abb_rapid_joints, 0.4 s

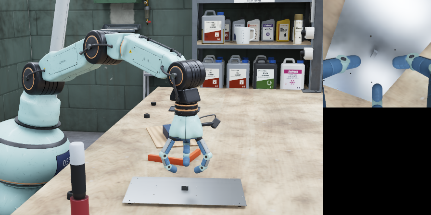R joints 36 55 40 7 76 47, 535 -395 830, -1 -1 -100, 10 -100 1, 54, tips 0 -36 138, 30 17 137, -30 17 137. Torso joints 155. Base. Camera 687 -1530 1244, -18 96 -21, 98 18 -1
MoveAbsJ [35.8,54.7,40.5,7.0,75.7,47.5], vmax, fine, tool0;
g_MoveTo 53.9;
Set_thumb [0.0,-36.3,138.4];
Set_index [29.6,17.2,136.5];
Set_middle [-29.6,17.3,136.6];
Set_torso [155.0];
Set_base [0.0,0.0,0.0];

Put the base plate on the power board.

MoveAbsJ [35.6,56.0,42.0,7.1,72.9,47.3], vmax, fine, tool0;
g_MoveTo 33.5;
Set_thumb [0.0,-26.0,132.4];
Set_index [21.2,12.2,132.7];
Set_middle [-21.2,12.3,132.7];
